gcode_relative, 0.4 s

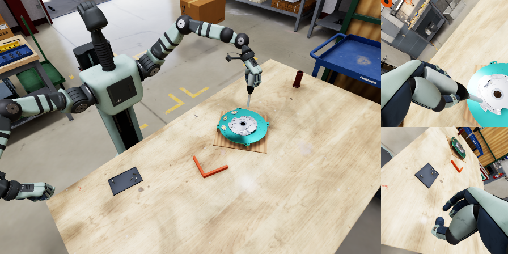R 410 -510 196, 0 0 -100, 30 95 0, 7, tips 14 25 91, 15 54 92, 6 36 62, -8 34 55. L 578 468 292, 2 -5 -100, -100 2 -2, 27, tips 14 -19 104, 20 -59 105, 6 -59 105, -8 -36 47. Base. Camera 1124 -329 983, -56 41 -72, 65 75 -7

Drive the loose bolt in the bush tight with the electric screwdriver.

T2 G91 G1 X-36.6 Y-37.9 Z0.0 A-0.5 B-0.2 C-5.2 S12.0
